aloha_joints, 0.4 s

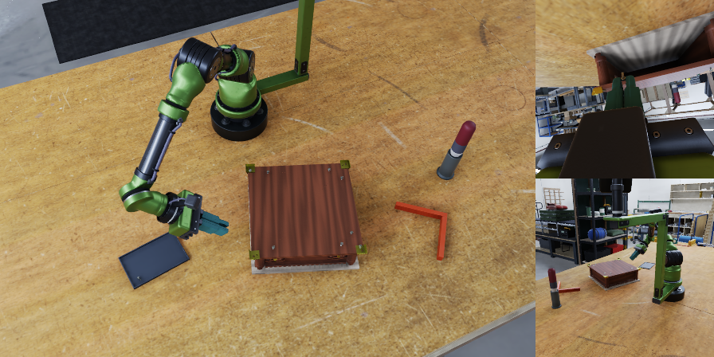R joints 37 43 -16 90 22 103 10, 384 -199 103, 30 71 -63, -90 44 6, 6. Camera 943 -341 1097, -53 24 -81, 41 91 1
[0.643, 0.751, -0.280, 1.573, 0.381, 1.799, 0.181, 0.06]

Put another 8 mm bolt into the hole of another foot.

[0.575, 0.600, -0.290, 1.983, 1.043, 1.537, 0.209, 0.00]
